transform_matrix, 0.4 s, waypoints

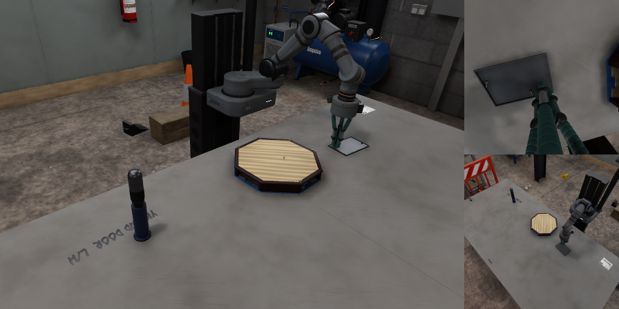R 529 132 15, -1 0 -100, 40 -92 0, 6. Base. Camera 1183 -1043 715, -63 58 -52, 66 75 4
matrix: 0.915 0.403 -0.007 0.529 0.403 -0.915 -0.001 0.132 -0.007 -0.002 -1.000 0.015; gripper: 0.006
base: 0.000 0.000 0.000

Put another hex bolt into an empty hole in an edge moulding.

matrix: 0.914 0.406 -0.004 0.526 0.406 -0.914 -0.001 0.132 -0.004 -0.001 -1.000 0.015; gripper: 0.008
